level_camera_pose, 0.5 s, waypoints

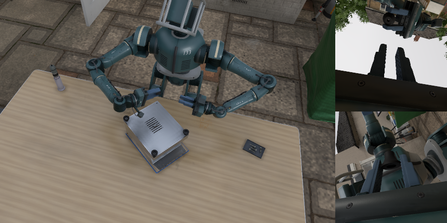R 3 1035 863, 85 13 51, -19 98 7, 32. L 131 1032 821, -96 -19 22, -23 5 -97, 17. Base. Camera 1332, 5 81 58, 100 -6 0
R501759466585513551481598507032 L533758455404481522477505403017 B500500500

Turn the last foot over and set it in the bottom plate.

R501767473563545563433572516000 L564762448403519515491530405017
